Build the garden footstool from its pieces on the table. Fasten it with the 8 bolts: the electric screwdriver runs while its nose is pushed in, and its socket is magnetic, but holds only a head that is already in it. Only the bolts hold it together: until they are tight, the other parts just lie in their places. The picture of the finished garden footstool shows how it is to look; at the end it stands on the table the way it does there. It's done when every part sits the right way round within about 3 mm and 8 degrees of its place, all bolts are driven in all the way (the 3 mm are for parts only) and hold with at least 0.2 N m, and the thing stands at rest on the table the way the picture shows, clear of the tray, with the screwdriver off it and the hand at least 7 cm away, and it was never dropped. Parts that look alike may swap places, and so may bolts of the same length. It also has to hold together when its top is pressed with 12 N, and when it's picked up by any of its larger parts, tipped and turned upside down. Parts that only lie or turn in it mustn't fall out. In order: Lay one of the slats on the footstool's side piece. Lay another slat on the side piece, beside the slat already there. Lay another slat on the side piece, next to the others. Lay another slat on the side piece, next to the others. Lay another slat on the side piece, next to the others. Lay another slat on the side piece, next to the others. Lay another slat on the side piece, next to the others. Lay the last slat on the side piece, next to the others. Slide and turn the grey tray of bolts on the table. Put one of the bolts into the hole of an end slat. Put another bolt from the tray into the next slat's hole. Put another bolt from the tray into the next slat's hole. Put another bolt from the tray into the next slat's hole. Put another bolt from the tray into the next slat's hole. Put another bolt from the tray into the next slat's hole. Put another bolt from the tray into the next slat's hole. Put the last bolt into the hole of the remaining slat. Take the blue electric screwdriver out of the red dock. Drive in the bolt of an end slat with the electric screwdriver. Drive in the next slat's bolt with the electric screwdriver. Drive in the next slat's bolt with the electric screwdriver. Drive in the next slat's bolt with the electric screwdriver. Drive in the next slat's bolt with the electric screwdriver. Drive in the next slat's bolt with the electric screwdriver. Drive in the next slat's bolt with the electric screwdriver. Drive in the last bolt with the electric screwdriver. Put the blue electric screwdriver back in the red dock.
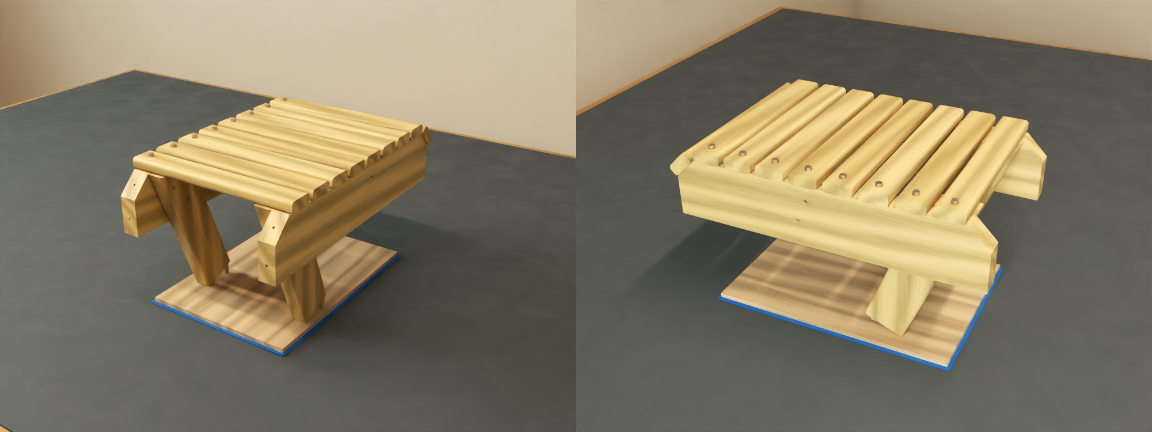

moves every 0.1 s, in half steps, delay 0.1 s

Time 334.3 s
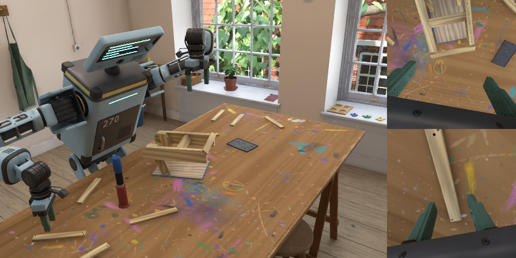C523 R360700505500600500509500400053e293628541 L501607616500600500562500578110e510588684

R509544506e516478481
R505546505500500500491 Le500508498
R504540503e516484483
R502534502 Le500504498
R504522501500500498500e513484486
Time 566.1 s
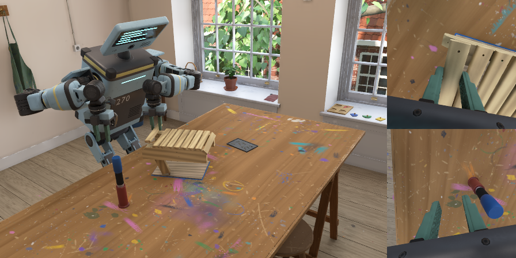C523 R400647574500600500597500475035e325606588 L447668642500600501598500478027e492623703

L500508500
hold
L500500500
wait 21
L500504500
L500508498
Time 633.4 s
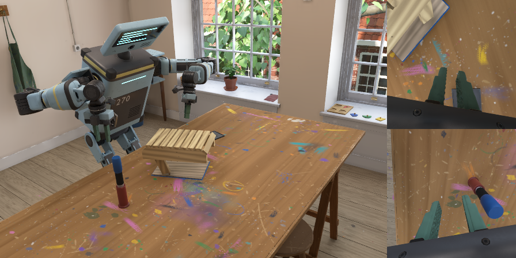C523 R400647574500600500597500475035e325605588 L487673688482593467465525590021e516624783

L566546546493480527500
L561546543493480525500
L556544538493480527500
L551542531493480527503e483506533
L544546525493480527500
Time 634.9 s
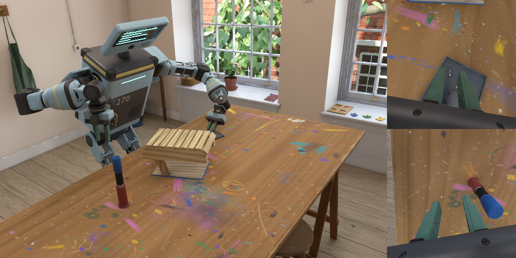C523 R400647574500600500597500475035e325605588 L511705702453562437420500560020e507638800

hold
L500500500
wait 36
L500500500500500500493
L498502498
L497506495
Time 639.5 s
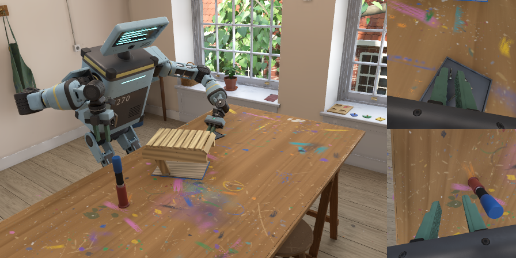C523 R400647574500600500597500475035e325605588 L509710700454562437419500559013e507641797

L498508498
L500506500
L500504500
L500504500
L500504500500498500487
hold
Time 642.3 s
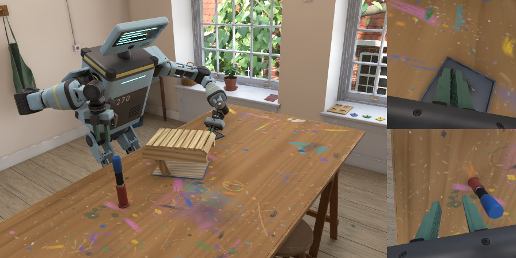C523 R400647574500600500597500475035e325605588 L509711699454562436419500559006e507642797

L498476500503504496500
L498466500504506491500
L495458497507510483500
L489452494511514478500e511462498
L484448487511516474500
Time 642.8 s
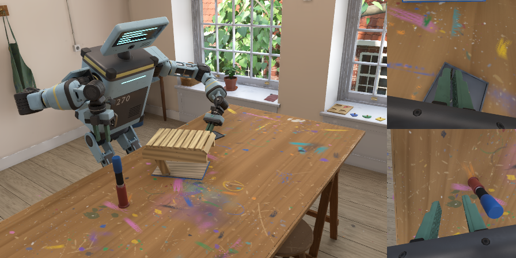C523 R400647574500600500597500475035e325605588 L508702699457569442423505564006e508635798

L478448479511518474500
L469446473512520472500
L464442468512518470500
L459442461514518472500
L454442456514518472500e528468432
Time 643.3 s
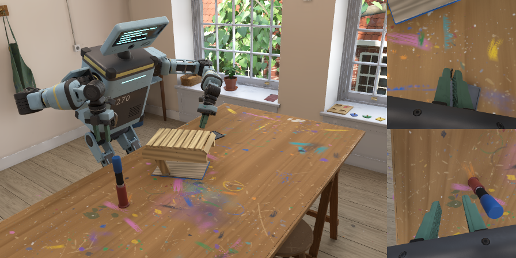C523 R400647574500600500597500475035e325605588 L499685691471586459440517578006e513627789

L450444453512518472500
L447444451512520470500
L446444446514520470500
L446448446514518472500
L446452446512518472500e497450383
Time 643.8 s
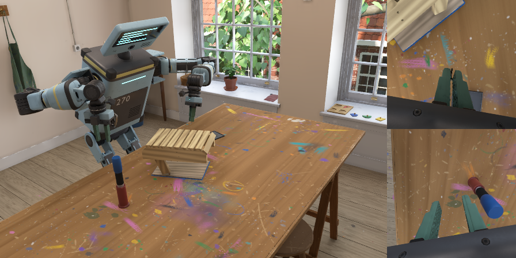C523 R400647574500600500597500475035e325605588 L486671678488595472459521589006e518617763

L444452446512518472500
L446458446512518472500
L448464447512518472500
L449470447512518470500
L453476452512518470500
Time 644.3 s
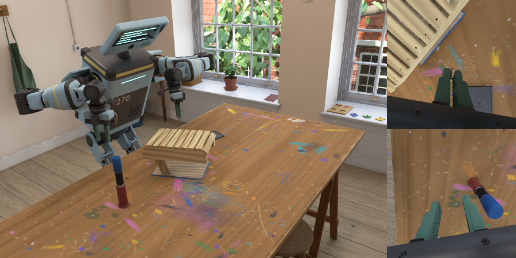C523 R400647574500600500597500475035e325605588 L470658661515598485483518597006e510603729

L456482456512518472500
L461490462512520472500e440464421
L470500467512520472500
L477506473512518472500
L483518482511516474500
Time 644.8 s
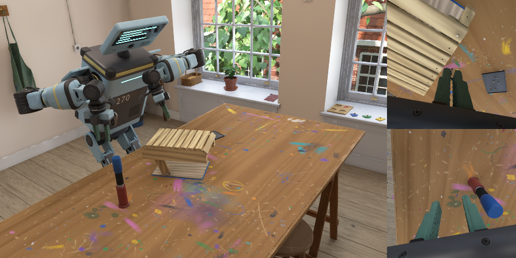C523 R400647574500600500597500475035e325604588 L460657651539592492504507600006e494595708

L490524488509516475500
L495528493506512481500
L499526496504508489500
L500520498503504495500
L500514498
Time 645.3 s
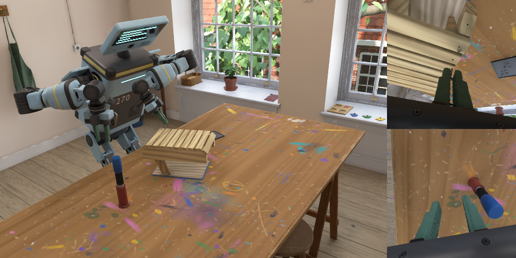C523 R400647574500600500597500475035e325604588 L458663649552585492514500599006e487597701

hold
hold
L500500502
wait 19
L500502500
L500504500
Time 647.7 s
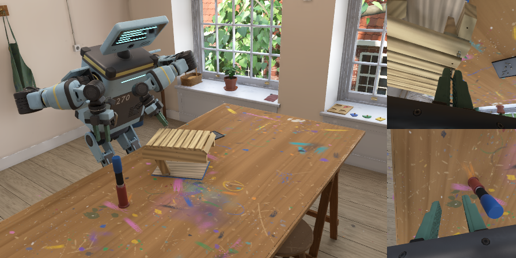C523 R400647574500600500597500475035e325604588 L458664649552585492514500599006e487597701

L498508500
L498508500
L498506500
L498506500
L500506500
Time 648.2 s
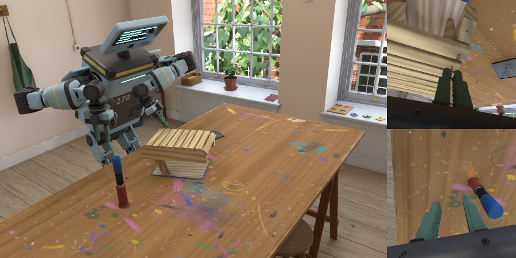C523 R400647574500600500597500475035e325604588 L458666649552585492514500599006e487598700

L500504500
L500504500
L500504500
L500506500
L500508500
L500500500
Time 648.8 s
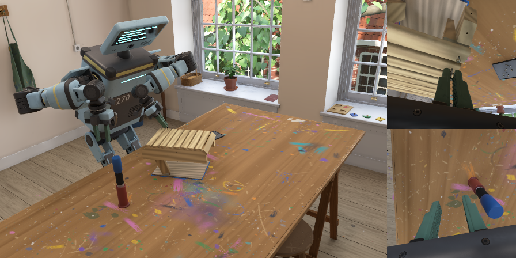C523 R400647574500600500597500475035e325604588 L458666649553585492514500599006e487598700

hold
hold
hold
L500500500
hold
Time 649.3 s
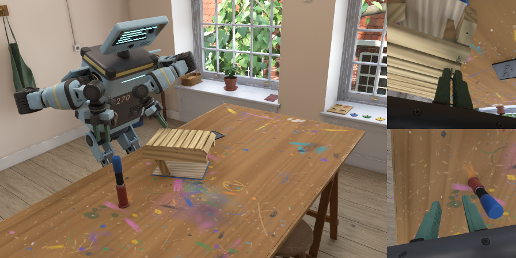C523 R400647574500600500597500475035e325604588 L458666649552585492514500599006e487598700

hold
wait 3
L500498500
hold
L502498500
hold
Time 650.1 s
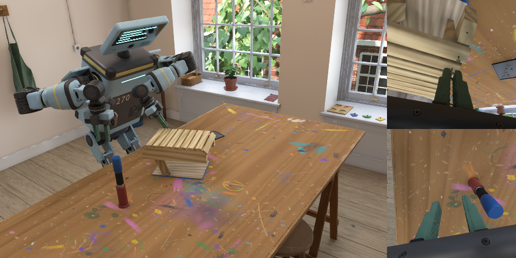C523 R400647574500600500597500475035e325604588 L458666649552585492514500599006e487598700

L502500500
L502502500
L502504500
L500504500
L500504500
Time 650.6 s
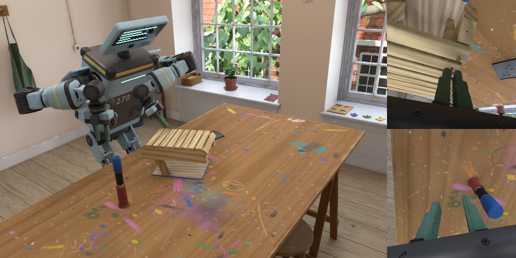C523 R400647574500600500597500475035e325604588 L459666649552585492514500599006e487598700

L500506500
L500508500
L500500500500500500500
hold
hold
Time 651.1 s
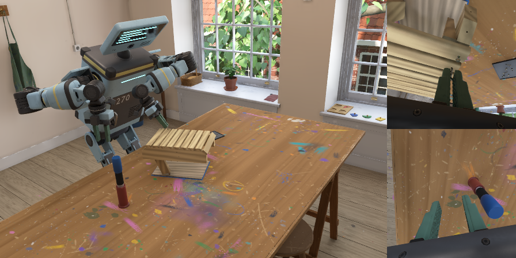C523 R400647574500600500597500475035e325604588 L459666649552585492514500599006e487598700

hold
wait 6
L500498500
L500496498
hold
hold
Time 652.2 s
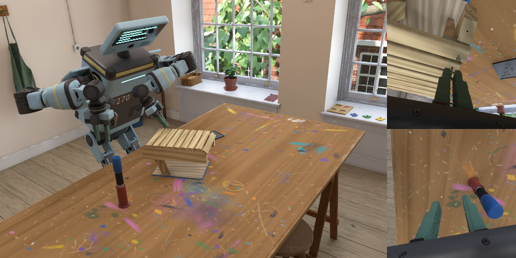C523 R400647574500600500597500475035e325604588 L459666649552585492514500599006e487598700

L498502500
L498504500
L500504500
L500504500
L500504500
L500506500
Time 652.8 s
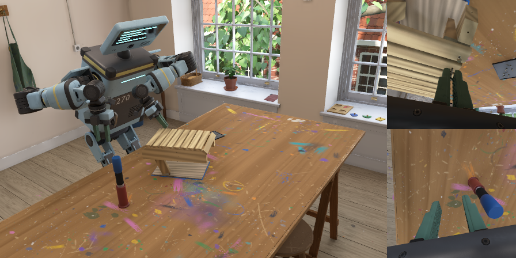C523 R400647574500600500597500475035e325604588 L458666649553585492514500599006e487598700

L500508500
L500500500500500500500
hold
hold
hold
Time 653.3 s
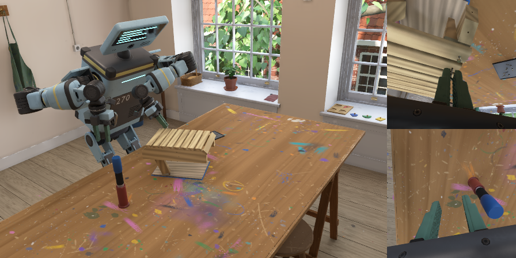C523 R400647574500600500597500475035e325604588 L458666649553585492514500599006e487598700

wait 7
L500500500502500502500
L500498500
L500496500
L502492500
L502490502
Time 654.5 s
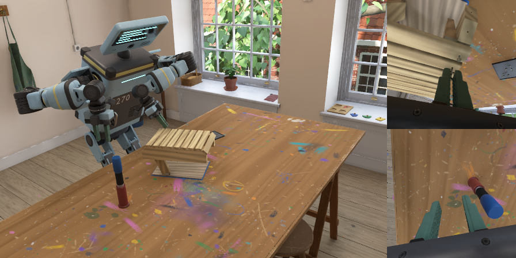C523 R400647574500600500597500475035e325604588 L458665649552585493514500599006e487598700

L500492502
L500494500
hold
hold
hold
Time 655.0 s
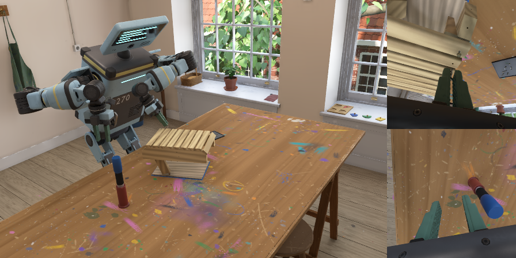C523 R400647574500600500597500475035e325604588 L458664649552585493514500599006e487597701

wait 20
L498502500
L498504500
L498506500
L500506498
L500506500
L500506500
